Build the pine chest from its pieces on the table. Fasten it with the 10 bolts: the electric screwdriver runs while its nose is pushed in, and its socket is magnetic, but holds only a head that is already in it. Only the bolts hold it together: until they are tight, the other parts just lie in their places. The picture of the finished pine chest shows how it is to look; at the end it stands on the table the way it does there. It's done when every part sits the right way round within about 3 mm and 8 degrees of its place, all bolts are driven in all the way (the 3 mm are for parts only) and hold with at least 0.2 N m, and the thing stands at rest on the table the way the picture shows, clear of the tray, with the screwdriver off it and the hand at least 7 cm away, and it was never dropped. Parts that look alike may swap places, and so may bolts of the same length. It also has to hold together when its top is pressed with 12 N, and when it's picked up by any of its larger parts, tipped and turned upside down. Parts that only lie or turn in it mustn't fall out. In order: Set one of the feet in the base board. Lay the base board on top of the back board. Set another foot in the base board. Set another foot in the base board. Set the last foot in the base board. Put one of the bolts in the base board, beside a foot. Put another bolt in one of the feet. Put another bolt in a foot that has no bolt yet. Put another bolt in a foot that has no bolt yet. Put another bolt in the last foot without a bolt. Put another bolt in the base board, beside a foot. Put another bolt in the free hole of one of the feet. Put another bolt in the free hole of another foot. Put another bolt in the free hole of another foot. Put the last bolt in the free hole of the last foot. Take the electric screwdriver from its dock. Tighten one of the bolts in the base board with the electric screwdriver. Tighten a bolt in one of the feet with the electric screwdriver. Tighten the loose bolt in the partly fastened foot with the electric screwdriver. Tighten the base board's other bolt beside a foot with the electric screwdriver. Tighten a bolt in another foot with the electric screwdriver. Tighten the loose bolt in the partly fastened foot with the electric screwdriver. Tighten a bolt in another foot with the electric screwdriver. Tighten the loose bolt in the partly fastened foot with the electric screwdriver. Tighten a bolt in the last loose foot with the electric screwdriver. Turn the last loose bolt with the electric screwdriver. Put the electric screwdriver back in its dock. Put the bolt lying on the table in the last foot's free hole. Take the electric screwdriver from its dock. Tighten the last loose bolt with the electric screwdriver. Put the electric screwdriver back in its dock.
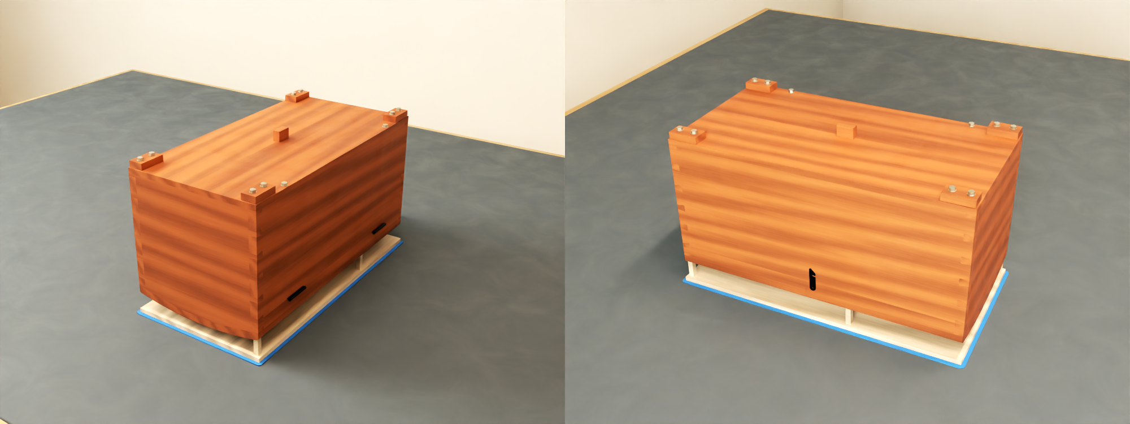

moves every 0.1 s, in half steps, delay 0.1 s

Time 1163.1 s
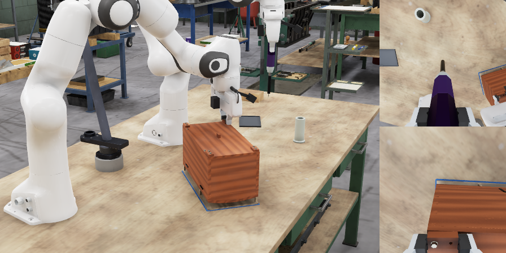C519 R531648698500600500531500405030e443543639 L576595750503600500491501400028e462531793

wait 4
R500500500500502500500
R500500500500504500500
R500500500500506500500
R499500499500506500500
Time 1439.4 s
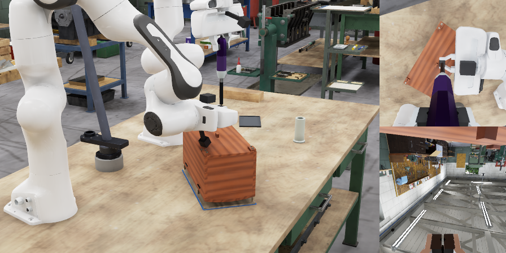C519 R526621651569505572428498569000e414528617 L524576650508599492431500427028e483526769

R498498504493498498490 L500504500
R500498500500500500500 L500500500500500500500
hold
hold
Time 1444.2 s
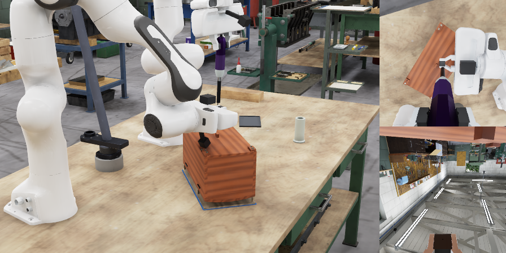C519 R526621651569505573428497569000e415528617 L524575650509599491431499427028e483526769

hold
hold
hold
hold
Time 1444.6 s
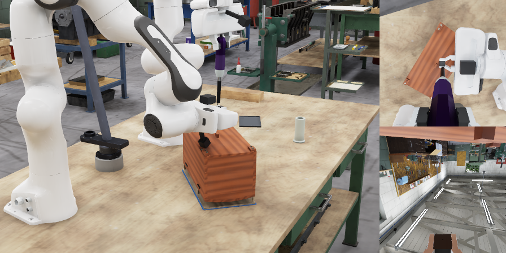C519 R526621651569505573428497569000e415528617 L524575650509599491431499427028e483526769

hold
hold
hold
hold
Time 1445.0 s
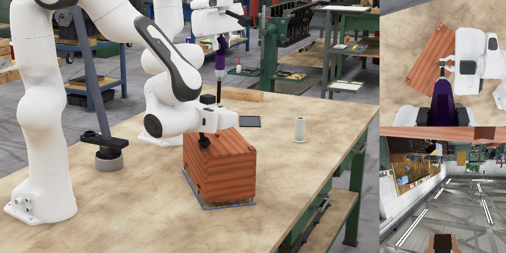C519 R526621651569505573428497569000e415528617 L524575650509599491431499427028e483526769

hold
hold
hold
hold
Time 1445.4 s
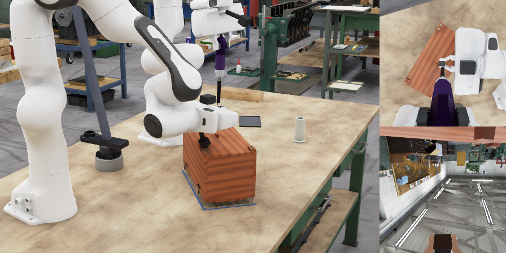C519 R526621651569505573428497569000e415528617 L524575650509599491431499427028e483526769

hold
hold
hold
hold
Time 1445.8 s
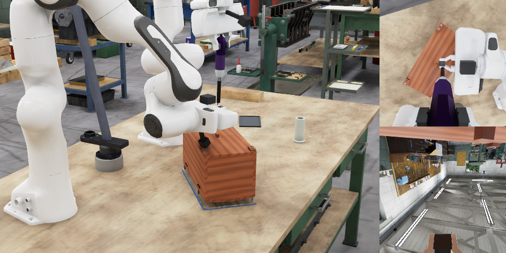C519 R526621651569505573428497569000e415528617 L524575650509599491431499427028e483526769

hold
hold
hold
hold
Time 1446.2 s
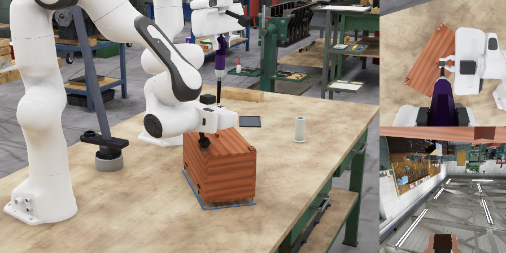C519 R526621651569505573428497569000e415528617 L524575650509599491431499427028e483526769

hold
hold
hold
hold
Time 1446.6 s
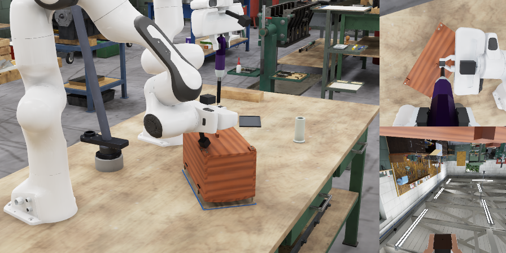C519 R526621651569505573428497569000e415528617 L524575650509599491431499427028e483526769

hold
hold
hold
hold
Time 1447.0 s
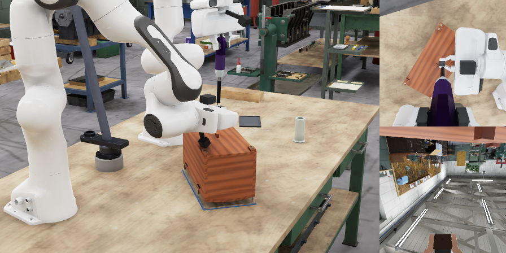C519 R526621651569505573428497569000e415528617 L524575650509599491431499427028e483526769

hold
hold
hold
hold
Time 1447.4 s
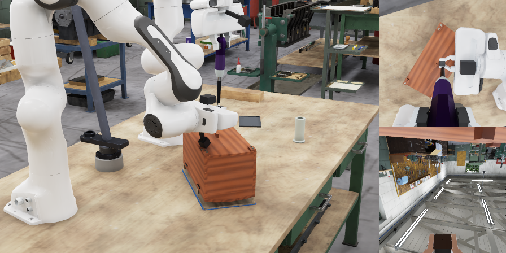C519 R526621651569505573428497569000e415528617 L524575650509599491431499427028e483526769

hold
hold
hold
hold
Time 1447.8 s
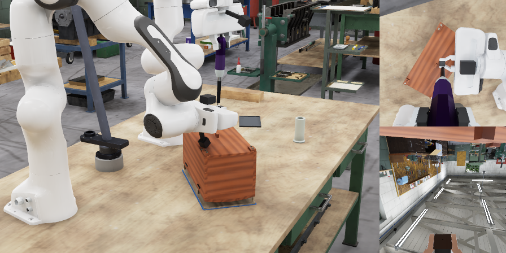C519 R526621651569505573428497569000e415528617 L524575650509599491431499427028e483526769

hold
hold
hold
hold
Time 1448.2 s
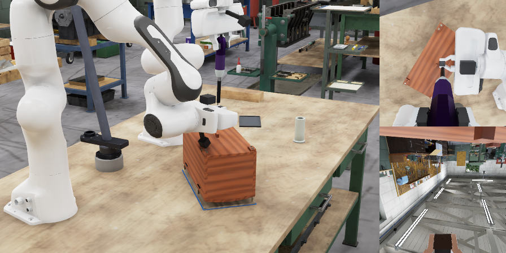C519 R526621651569505573428497569000e415528617 L524575650509599491431499427028e483526769

hold
hold
hold
hold
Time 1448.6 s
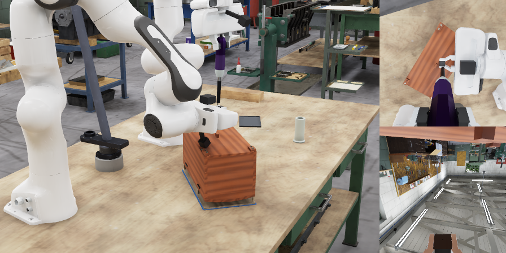C519 R526621651569505573428497569000e415528617 L524575650509599491431499427028e483526769

hold
hold
hold
hold
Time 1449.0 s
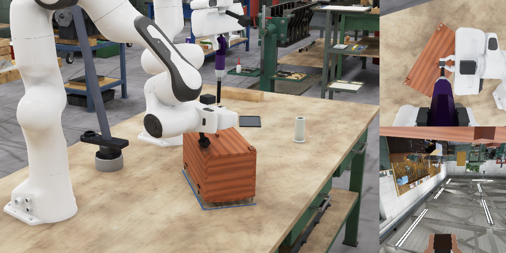C519 R526621651569505573428497569000e415528617 L524575650509599491431499427028e483526769

hold
hold
hold
hold
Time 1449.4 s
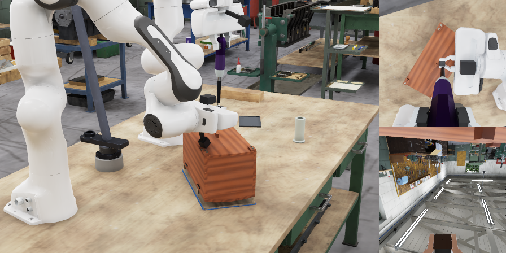C519 R526621651569505573428497569000e415528617 L524575650509599491431499427028e483526769

hold
hold
hold
hold
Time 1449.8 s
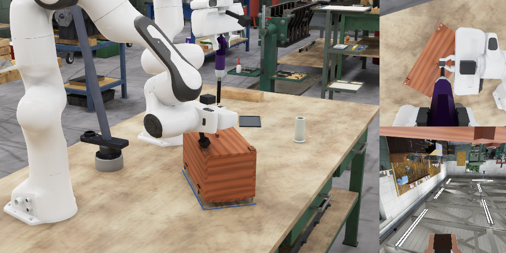C519 R526621651569505573428497569000e415528617 L524575650509599491431499427028e483526769

hold
hold
hold
hold
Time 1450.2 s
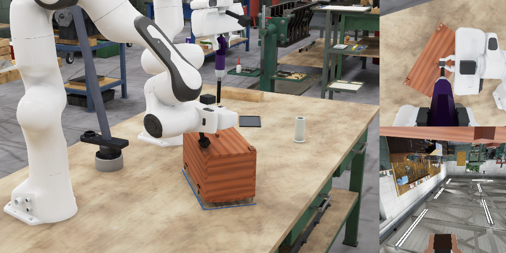C519 R526621651569505573428497569000e415528617 L524575650509599491431499427028e483526769

hold
hold
hold
hold
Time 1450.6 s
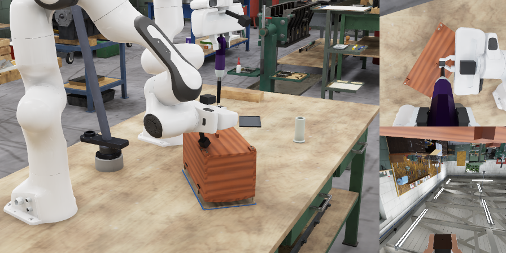C519 R526621651569505573428497569000e415528617 L524575650509599491431499427028e483526769

hold
hold
hold
hold
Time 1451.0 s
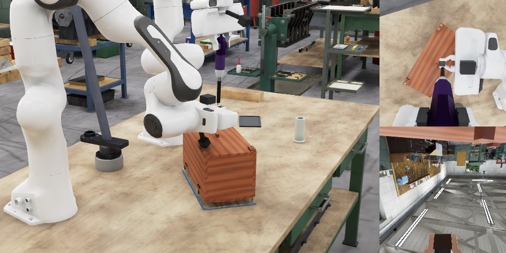C519 R526621651569505573428497569000e415528617 L524575650509599491431499427028e483526769

hold
hold
hold
hold
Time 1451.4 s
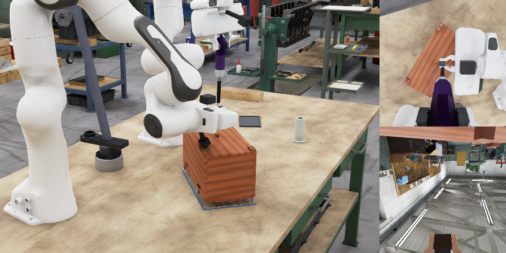C519 R526621651569505573428497569000e415528617 L524575650509599491431499427028e483526769

hold
hold
hold
hold
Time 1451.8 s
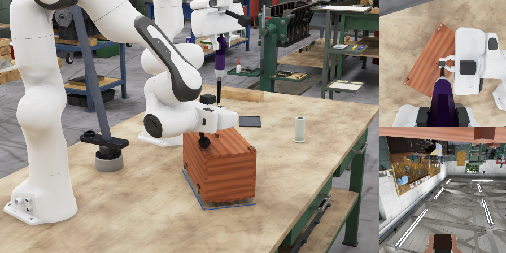C519 R526621651569505573428497569000e415528617 L524575650509599491431499427028e483526769

hold
hold
hold
hold
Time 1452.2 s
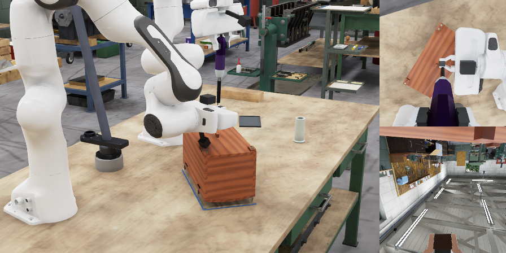C519 R526621651569505573428497569000e415528617 L524575650509599491431499427028e483526769

hold
hold
hold
hold
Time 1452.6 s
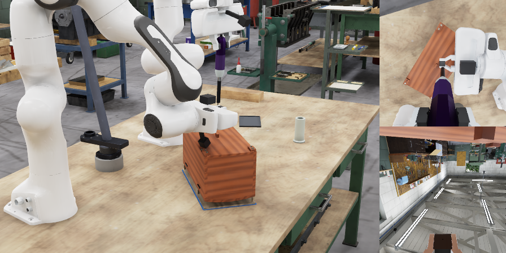C519 R526621651569505573428497569000e415528617 L524575650509599491431499427028e483526769

hold
hold
hold
hold
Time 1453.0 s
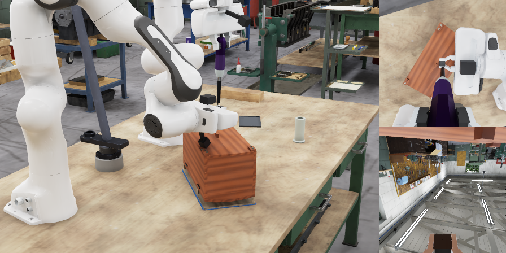C519 R526621651569505573428497569000e415528617 L524575650509599491431499427028e483526769

hold
hold
hold
hold
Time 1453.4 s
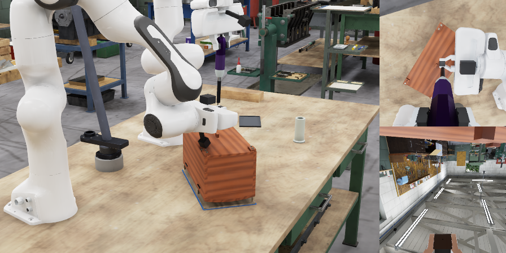C519 R526621651569505573428497569000e415528617 L524575650509599491431499427028e483526769

hold
hold
hold
hold
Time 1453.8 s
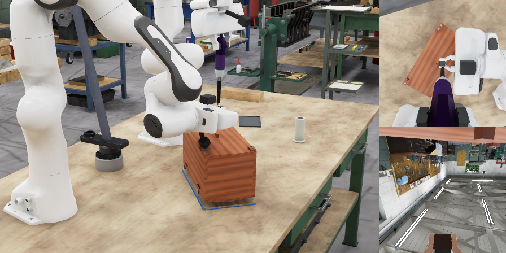C519 R526621651569505573428497569000e415528617 L524575650509599491431499427028e483526769

hold
hold
hold
hold
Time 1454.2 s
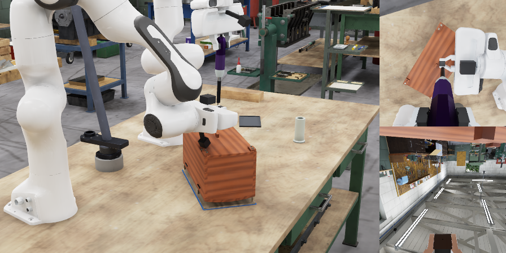C519 R526621651569505573428497569000e415528617 L524575650509599491431499427028e483526769

hold
hold
hold
hold
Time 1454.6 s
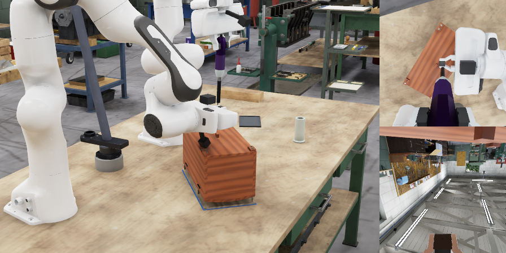C519 R526621651569505573428497569000e415528617 L524575650509599491431499427028e483526769

hold
hold
hold
hold
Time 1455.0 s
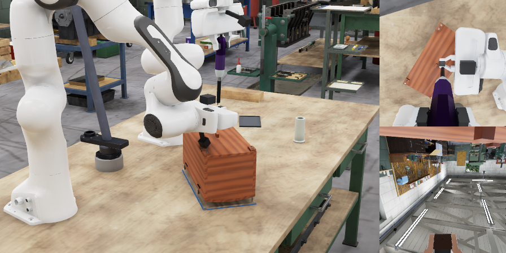C519 R526621651569505573428497569000e415528617 L524575650509599491431499427028e483526769

hold
R499500499
R497500497
R496500496
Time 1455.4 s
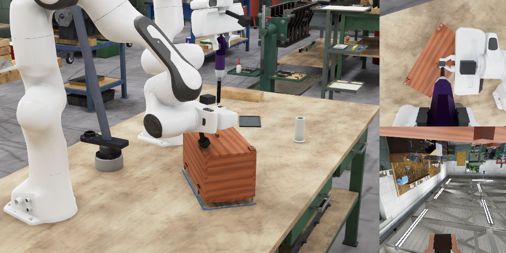C519 R526621651569505573428497569000e414528617 L524575650509599491431499427028e483526769

R493498493500500500524
R491498490
R489498488
R488498487499500499500
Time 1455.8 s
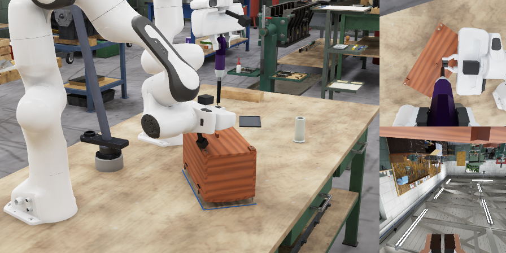C519 R524621649569505573428497569018e413527616 L524575650509599491431499427028e483526769

R487496488496500498500
R488496489496500498500
R493496493496498498500
hold
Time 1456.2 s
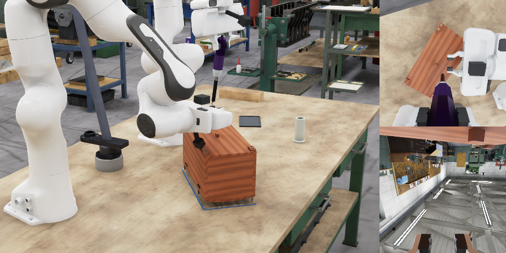C519 R521620646568506573427499569024e409527616 L524575650509599491431499427028e483526769

hold
hold
hold
hold
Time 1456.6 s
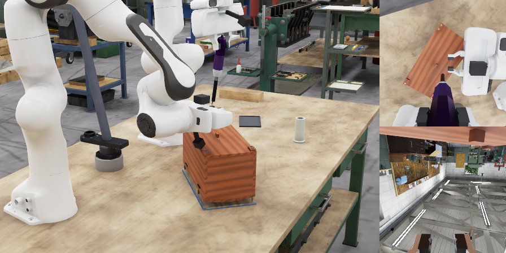C519 R521620646568507573427500568024e409527616 L524575650509599491431499427028e483526769

hold
hold
hold
hold
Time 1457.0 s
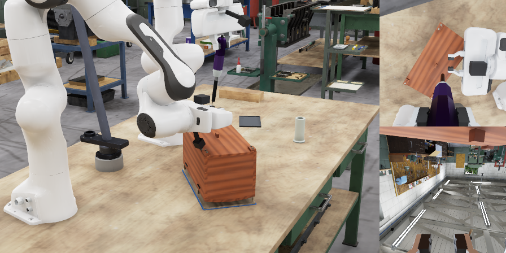C519 R521620646568507573427500568024e410527616 L524575650509599491431499427028e483526769

hold
hold
hold
hold
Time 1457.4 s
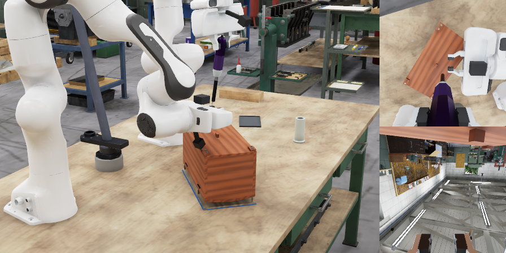C519 R521620646568507573427500568024e410527616 L524575650509599491431499427028e483526769

hold
hold
hold
hold
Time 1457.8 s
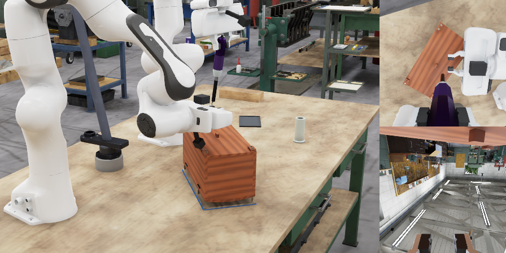C519 R521620646568507573427500568024e410527616 L524575650509599491431499427028e483526769

hold
hold
hold
hold
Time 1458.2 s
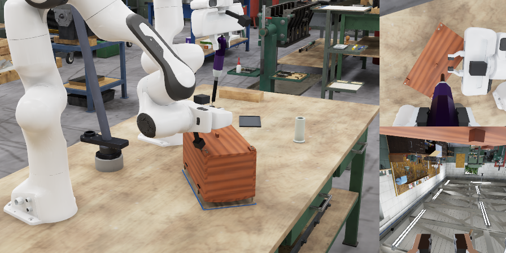C519 R521620646568507573427500568024e410527616 L524575650509599491431499427028e483526769

hold
hold
hold
hold
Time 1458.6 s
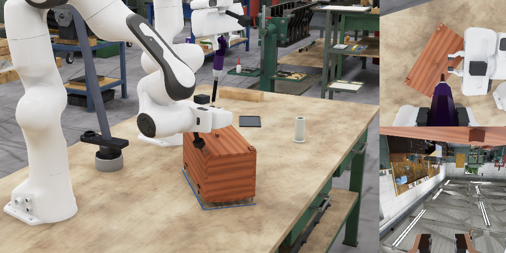C519 R521620646568507573427500568024e410527616 L524575650509599491431499427028e483526769

hold
L500502500
L500506500
L500514500
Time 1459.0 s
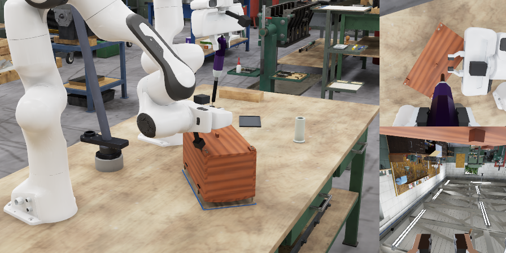C519 R521620646568507573427500568024e410527616 L524576650509599491431499427028e483526769

L501522499499500499500
L503528497
L503530497497500497500
L501530499
